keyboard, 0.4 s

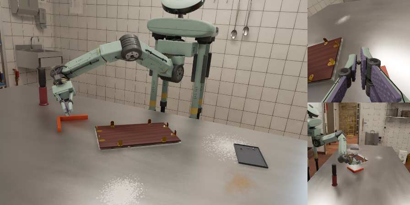R -324 317 873, 43 40 -81, -89 33 -31, 6. Base. Camera 403, 2 29 96, 100 -8 0

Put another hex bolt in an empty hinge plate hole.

> d43 r1 s8 i13 e7 l8 x5
